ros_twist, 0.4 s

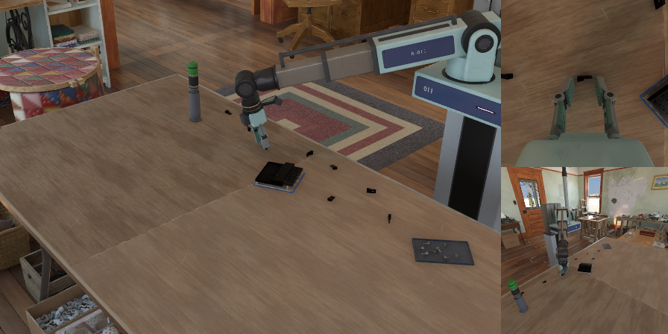R 516 -453 31, -25 7 -97, 26 96 0, 37. Base. Camera 1781 977 1040, -56 -66 -50, -76 65 -1

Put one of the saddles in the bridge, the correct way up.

twist: {linear: {x: 0.004, y: 0.001, z: -0.025}, angular: {x: 0.00, y: 0.00, z: 0.00}}
gripper: {position: 0.037}
cmd_vel: {linear: {x: 0.000, y: 0.000}, angular: {z: 0.000}}
